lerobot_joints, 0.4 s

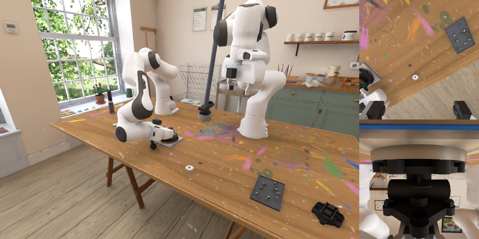R joints 14 61 19 75 20 112 31, 465 -27 850, -96 3 -26, -3 -100 0, 11. L joints -30 -33 29 144 17 66 -47, 450 346 1111, 0 0 -100, 57 82 0, 80. Camera 1137 532 1252, -77 -52 -37, -56 83 0
{"right_j1.pos": 13.6, "right_j2.pos": 61.1, "right_j3.pos": 18.5, "right_j4.pos": 74.5, "right_j5.pos": 20.0, "right_j6.pos": 111.8, "right_j7.pos": 30.6, "right_grip.pos": 13, "left_j1.pos": -30.1, "left_j2.pos": -33.2, "left_j3.pos": 28.8, "left_j4.pos": 144.2, "left_j5.pos": 16.6, "left_j6.pos": 66.4, "left_j7.pos": -47.0, "left_grip.pos": 100}

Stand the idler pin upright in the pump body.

{"right_j1.pos": 13.7, "right_j2.pos": 61.8, "right_j3.pos": 18.4, "right_j4.pos": 74.1, "right_j5.pos": 19.9, "right_j6.pos": 111.7, "right_j7.pos": 30.5, "right_grip.pos": 0, "left_j1.pos": -30.1, "left_j2.pos": -33.2, "left_j3.pos": 28.8, "left_j4.pos": 144.2, "left_j5.pos": 16.6, "left_j6.pos": 66.4, "left_j7.pos": -47.0, "left_grip.pos": 100}
